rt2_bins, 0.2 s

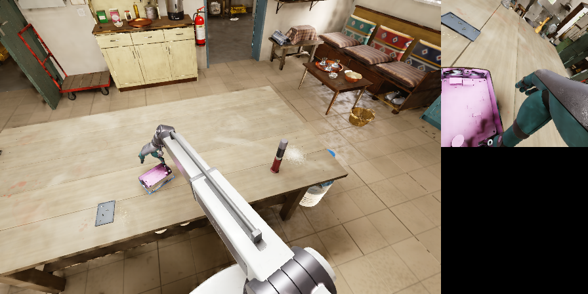R 769 319 76, 0 -1 -100, 30 95 -1, 93, tips 15 -10 122, 21 103 119, 4 105 123, -12 105 120, -28 101 99. Base. Camera 31 150 904, 65 -19 -73, -27 -96 0

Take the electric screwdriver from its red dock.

0 128 126 129 128 128 128 22 128 137 130 128 124 129 128 126 129 128 125 128 128 126 129 128 128 128
